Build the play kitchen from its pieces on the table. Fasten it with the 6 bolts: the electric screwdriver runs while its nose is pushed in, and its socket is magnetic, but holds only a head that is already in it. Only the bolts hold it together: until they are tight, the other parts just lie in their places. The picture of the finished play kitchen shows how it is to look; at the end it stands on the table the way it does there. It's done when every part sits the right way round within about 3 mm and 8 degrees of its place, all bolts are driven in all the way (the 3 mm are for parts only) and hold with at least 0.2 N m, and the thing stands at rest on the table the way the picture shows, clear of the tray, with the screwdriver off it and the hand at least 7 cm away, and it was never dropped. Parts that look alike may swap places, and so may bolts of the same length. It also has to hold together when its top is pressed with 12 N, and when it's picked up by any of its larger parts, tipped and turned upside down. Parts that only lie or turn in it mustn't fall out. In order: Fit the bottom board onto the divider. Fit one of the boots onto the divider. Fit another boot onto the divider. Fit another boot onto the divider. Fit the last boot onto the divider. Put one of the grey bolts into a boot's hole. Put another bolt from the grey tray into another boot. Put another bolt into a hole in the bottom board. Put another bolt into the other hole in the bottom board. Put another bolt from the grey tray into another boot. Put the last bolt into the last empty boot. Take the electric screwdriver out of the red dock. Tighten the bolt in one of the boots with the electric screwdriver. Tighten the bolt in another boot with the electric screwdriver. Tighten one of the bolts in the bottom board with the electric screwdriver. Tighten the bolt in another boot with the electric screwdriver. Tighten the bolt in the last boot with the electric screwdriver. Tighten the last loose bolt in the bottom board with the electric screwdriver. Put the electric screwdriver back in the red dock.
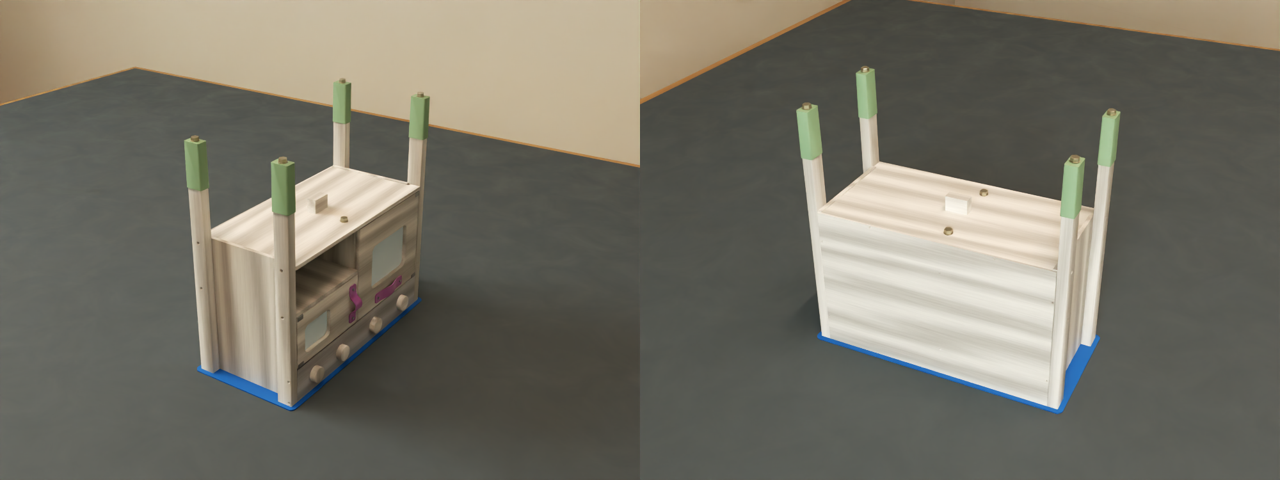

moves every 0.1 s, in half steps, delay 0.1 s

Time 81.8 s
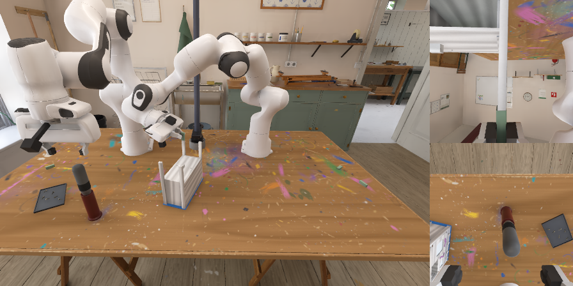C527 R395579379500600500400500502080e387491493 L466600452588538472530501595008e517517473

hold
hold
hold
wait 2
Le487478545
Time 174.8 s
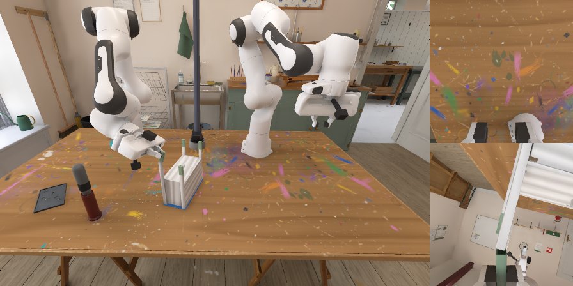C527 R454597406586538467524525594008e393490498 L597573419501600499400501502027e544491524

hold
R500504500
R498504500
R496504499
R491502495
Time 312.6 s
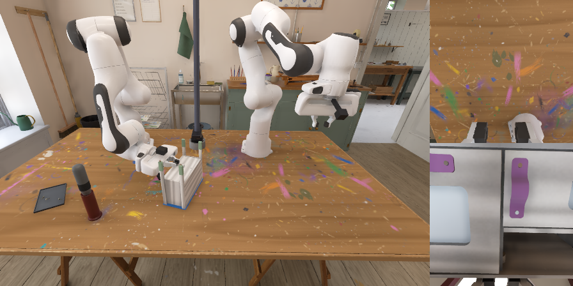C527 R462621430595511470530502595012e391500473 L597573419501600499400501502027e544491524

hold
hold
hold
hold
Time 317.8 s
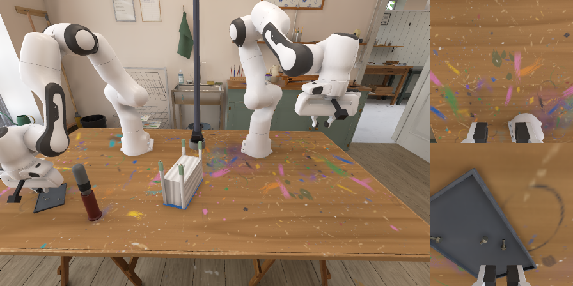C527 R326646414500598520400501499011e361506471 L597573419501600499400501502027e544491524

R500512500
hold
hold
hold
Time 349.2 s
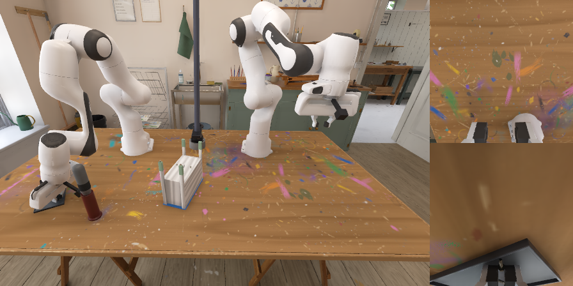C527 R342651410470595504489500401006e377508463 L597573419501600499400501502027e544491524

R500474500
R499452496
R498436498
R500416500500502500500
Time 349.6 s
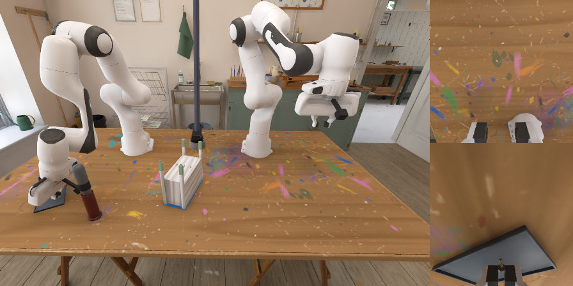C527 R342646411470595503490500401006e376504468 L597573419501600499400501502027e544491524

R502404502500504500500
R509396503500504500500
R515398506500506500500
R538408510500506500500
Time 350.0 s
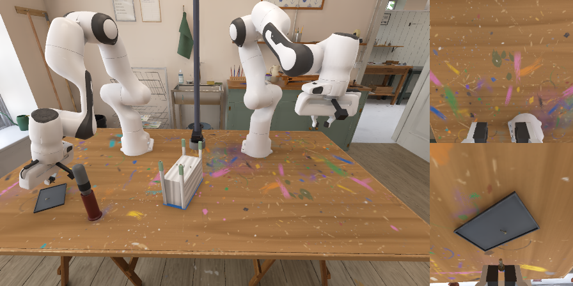C527 R343626411470595504488500401006e377494485 L597573419501600499400501502027e544491524

R562422518502506500500
R580434519502508500500
R591444519502508500500
R595454520502506500500
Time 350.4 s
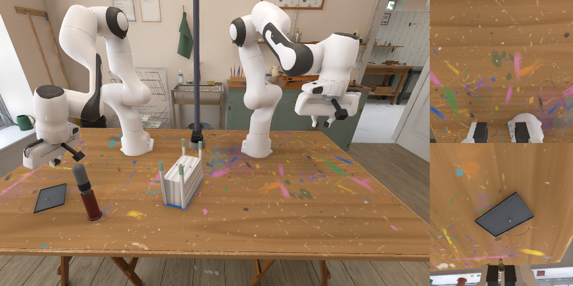C527 R354609414470595505483499402006e381489504 L597573419501600499400501502027e544491524

R597462522502506500500
R599466523502506500500
R599468523500506500500
R600472525500506502500
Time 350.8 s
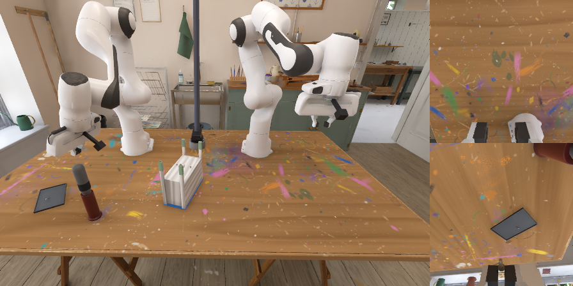C527 R374600418470595507478500402006e384488515 L597573419501600499400501502027e544491524

R602474525503508506500
R604478527504508511500
R604482527505506517500
R602484525506506523500
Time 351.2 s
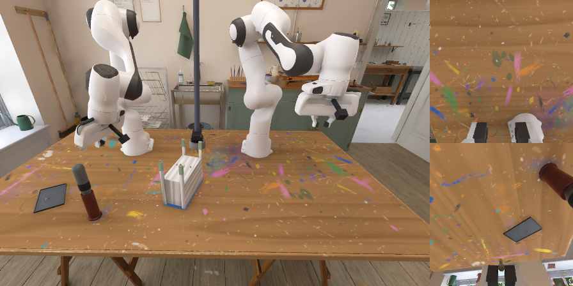C527 R396594423466594509472499404006e386488520 L597573419501600499400501502027e544491524

R598484526509506527500
R596484526509504529500
R594486524507504531500
R594486524507504531500
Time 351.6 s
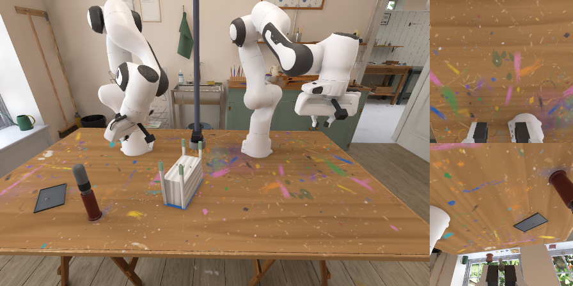C527 R416591429449585515469498405006e392488513 L597573419501600499400501502027e544491524

R594488526509504531500
R594488526509502531500
R594488524509500531500
R595490522509500531500
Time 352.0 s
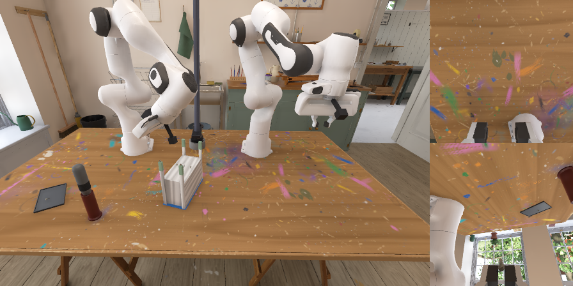C527 R436588434433571520467496406006e400491499 L597573419501600499400501502027e544491524

R597492524510502533500
R600496525510502533500
R600498525507502531500
R598506528507502531500
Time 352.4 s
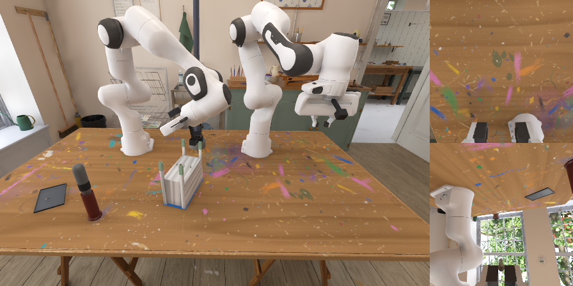C527 R456585439419553525467494406006e414500483 L597573419501600499400501502027e544491524

R597514530509502529500
R588528527508500523500
R577536523505500515500
R556542519502500510500
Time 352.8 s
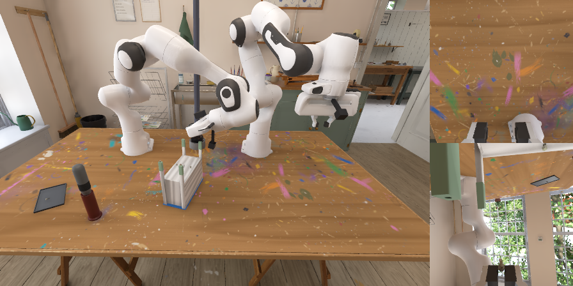C527 R476587444411537528467493406006e432518473 L597573419501600499400501502027e544491524

R533546515
R514540508
R505528503
R500514502
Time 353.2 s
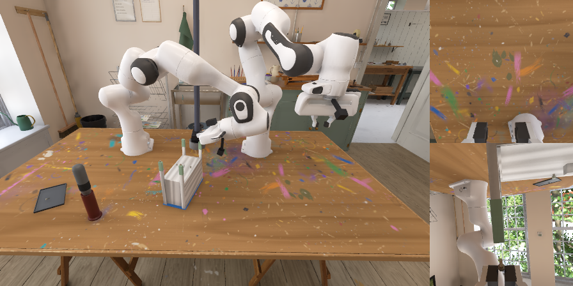C527 R484596448410532528468493406006e440528472 L597573419501600499400501502027e544491524

R500506500
hold
hold
hold
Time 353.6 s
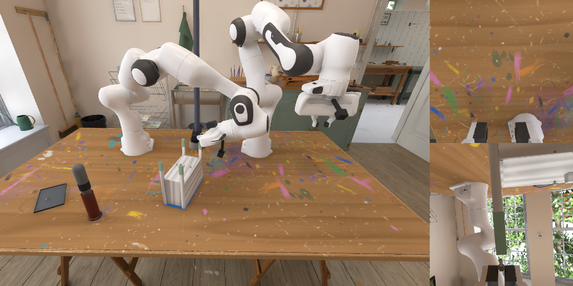C527 R485598448410532528468493406006e441529471 L597573419501600499400501502027e544491524

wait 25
R500504500
R500506498502500498500
R500508498
R500506498
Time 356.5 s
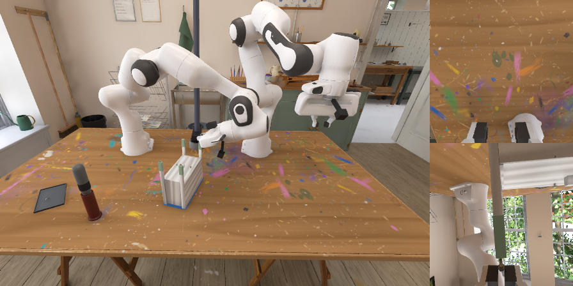C527 R485599447410533529468494406006e441529471 L597573419501600499400501502027e544491524

R500506500
hold
R500502500
hold
R498502500
hold
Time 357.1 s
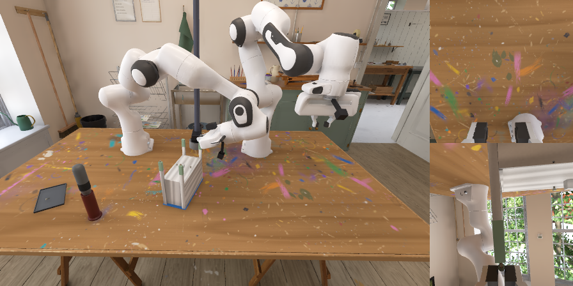C527 R485599447410533529468494406006e441529471 L597573419501600499400501502027e544491524

R498500500501500506500
R498498500504500513500
R500500500508500523500
R502500500509500531500
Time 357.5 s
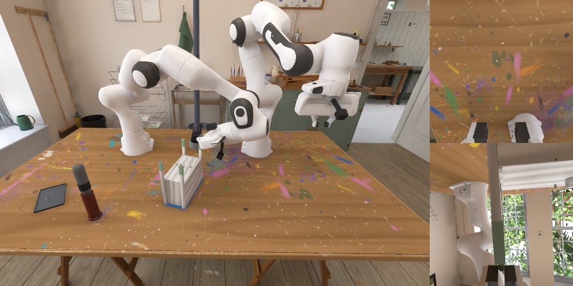C527 R484599447409529529468493406006e442531471 L597573419501600499400501502027e544491524

R504502499510500537500
R504500499510498537500
R504500499510498535500
R504500499509498531500
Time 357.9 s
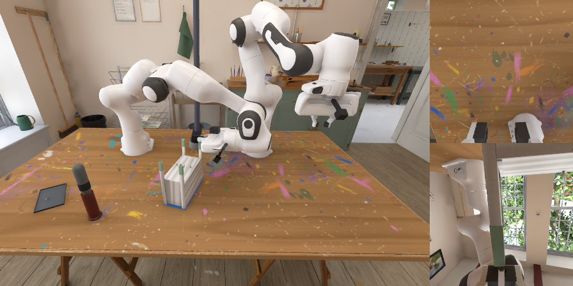C527 R485599447405505531469493405006e450547471 L597573419501600499400501502027e544491524

R502502500506500521500
R502502502
R500502500
R500504500
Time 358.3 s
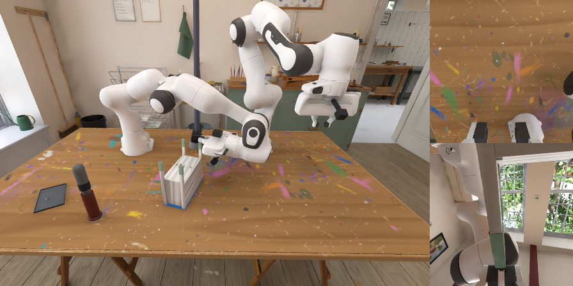C527 R486599447405490530470493405006e454558473 L597573419501600499400501502027e544491524

R500504500
R500504500
hold
R500504500
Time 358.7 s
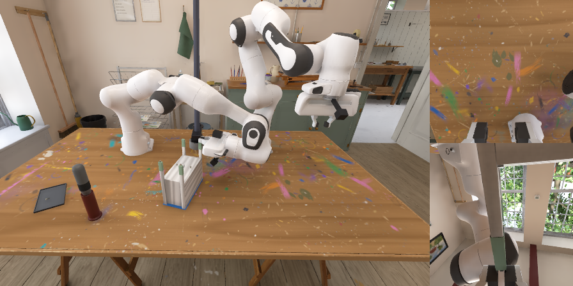C527 R486600447405490530470493405006e454558473 L597573419501600499400501502027e544491524

hold
hold
hold
hold
Re509492517
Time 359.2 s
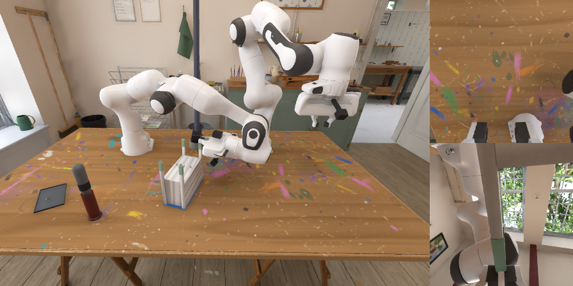C527 R486601447405490530470493405006e454559473 L597573419501600499400501502027e544491524

hold
hold
L500500500
hold
hold
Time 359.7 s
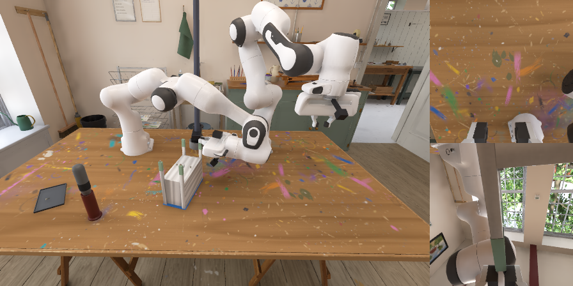C527 R486601447405490530470493405006e455558475 L597573419501600499400501502027e544491524

R500502500500500500514
R500500500500500500508
hold
hold
hold
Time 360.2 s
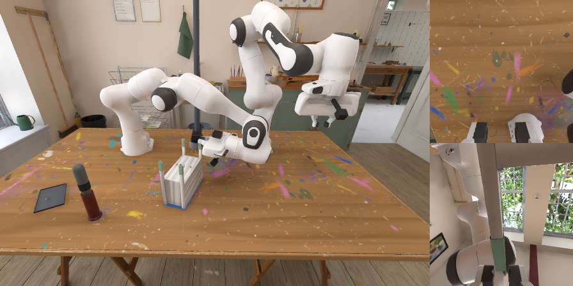C527 R486601447405490530470493405014e455558475 L597573419501600499400501502027e544491524

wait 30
R502496500
R510486498
R513466496
R511444496499500496500
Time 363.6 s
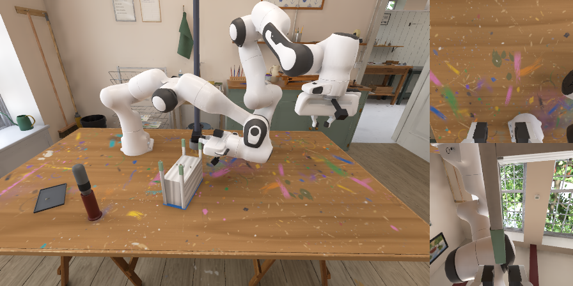C527 R487598447405490530470493405014e456559476 L597573419501600499400501502027e544491524

R495432493499498492500
R465440488497498484500e456388479
R438458482494498479500
R422478481493500471500
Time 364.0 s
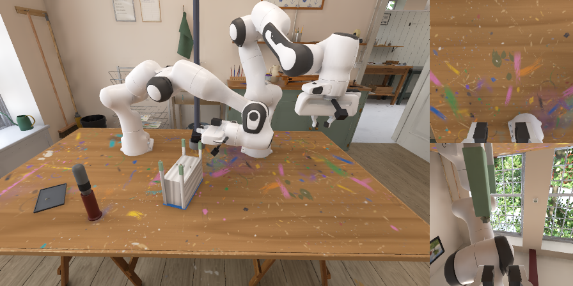C527 R483586444404498529471494405014e452546475 L597573419501600499400501502027e544491524

R416496484492498465503
R413506478492500463500
R417510480491498461500
R415512480491498461495
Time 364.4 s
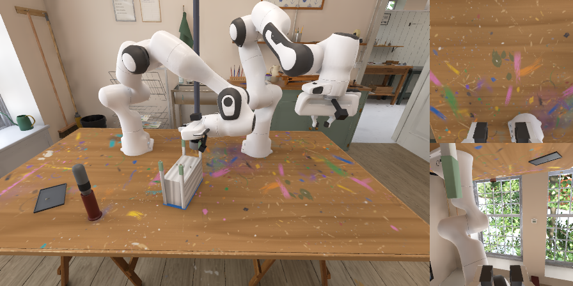C527 R465585441406521527471495404017e434519474 L597573419500600499400500502027e545491524

R415512480489500461500 L500500502
R417512480489500461500
R418512482491498461500 L500500500
R418510482491496461500
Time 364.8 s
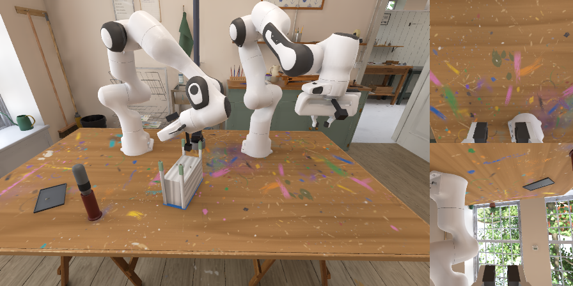C527 R447588437415547524471496404012e416501482 L597573419500600499400500502027e544491524

R417512480491496461500
R421512477491492461500
R423514477492488463500
R428512480492484465500
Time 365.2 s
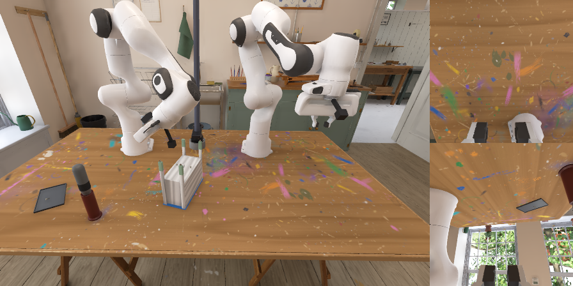C527 R429591432430569517475499403012e401491498 L597573419500600499400500502027e545491524

R430512482494482466500
R434510483497480468500
R434510483497478468500
R434510483497476470500
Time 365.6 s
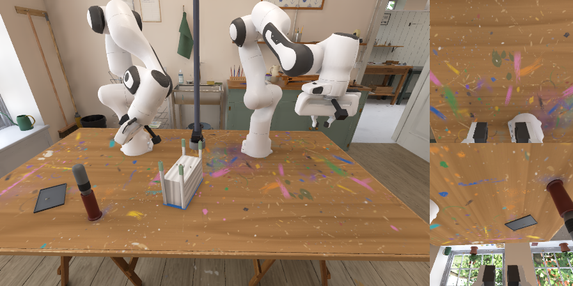C527 R415594429447585506488500401012e391488513 L597573419500600499400500502027e545491524

R430512482499474472500
R424514481502472475500
R417518480503470481500
R415522478502470487500
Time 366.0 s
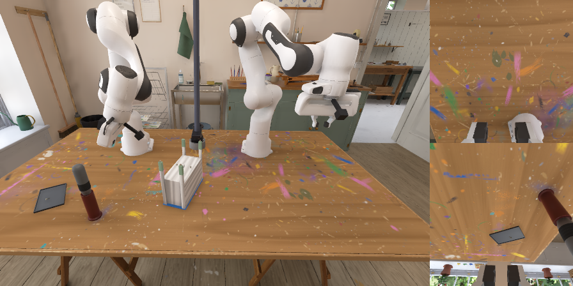C527 R399596425464593498509501400012e384488523 L597573419501600499400501502027e544491524

R413524476501468492500
R411526477499468496500
R409528477500468500500
R409530477500468500500
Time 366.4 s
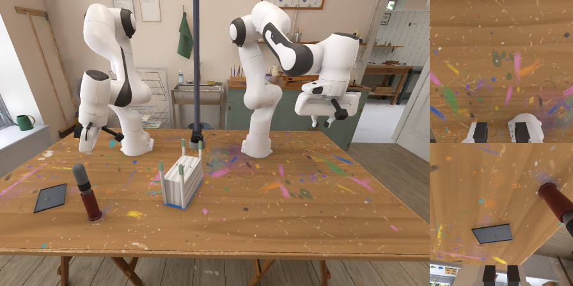C527 R380601421471595491533501405012e381488523 L597573419501600499400501502027e544491524

R409532477498466500500
R413536478498466502500
R415542480498468502500
R415546480500468502500
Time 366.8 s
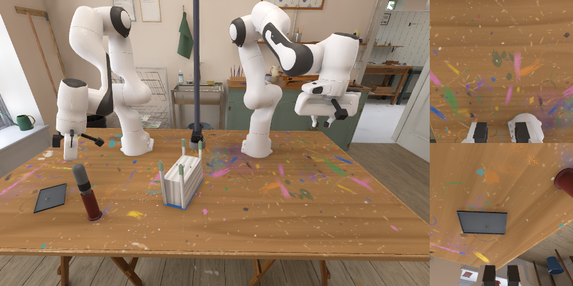C527 R361609416474595483556500417012e379488515 L597573419501600499400501502027e544491524

R415550480500468500500
R421556479500468500500
R426562480498468502500
R430572480498472502500
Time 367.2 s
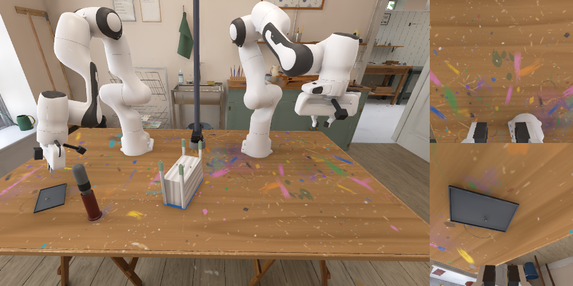C527 R344619413480595478575500433012e377490498 L597573419501600499400501502027e544491524

R434580481500476502500
R449586484500484500500
R464584490498490500500
R481576495
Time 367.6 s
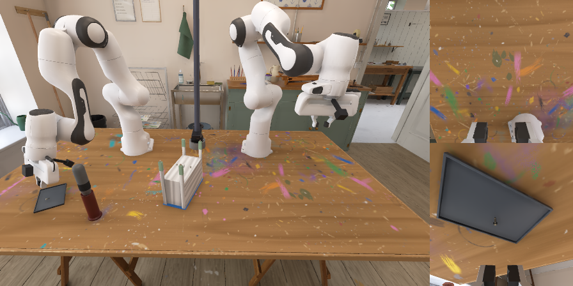C527 R332636410484595474584500446012e368499478 L597573419501600499400501502027e544491524

R489562498500498500500
R495544497
R500528498
R502512498
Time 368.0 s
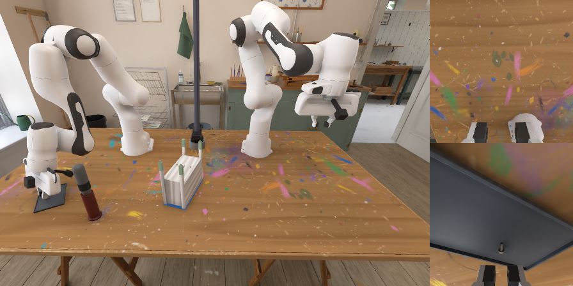C527 R329647409484595474585500448012e363508467 L597573419501600499400501502027e544491524

hold
hold
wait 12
R500502500
R498506500
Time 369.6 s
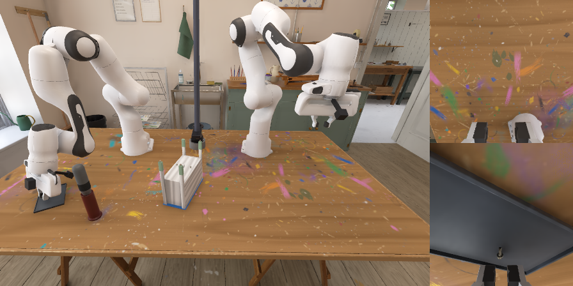C527 R330648409484595474585500448012e363509465 L597573419501600499400501502027e544491524

R498508500
R500508500
R500508500
R498508500500502502500
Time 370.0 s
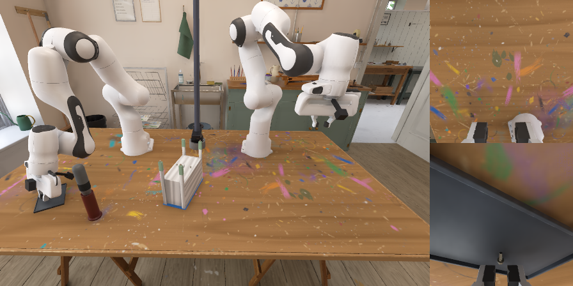C527 R330650409484595474585500448012e363511464 L597573419501600499400501502027e544491524

R498506500
R502504500
R498504500
hold
